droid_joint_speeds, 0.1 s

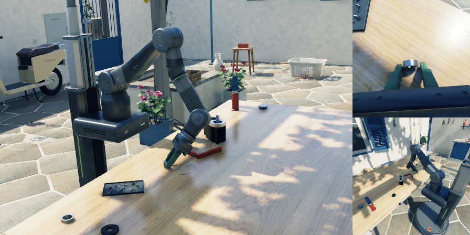R joints 9 66 77 -31 66 150, 517 -236 776, -46 -41 -79, -66 75 0, 36. Torso joints 455. Base. Camera 1401 -1520 1441, -52 80 -29, 85 53 -5

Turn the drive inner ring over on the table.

[0.03, -0.04, 0.03, 0.04, -0.08, -0.04, 0.61, 0.000, 0.000, 0.000, 0.00]
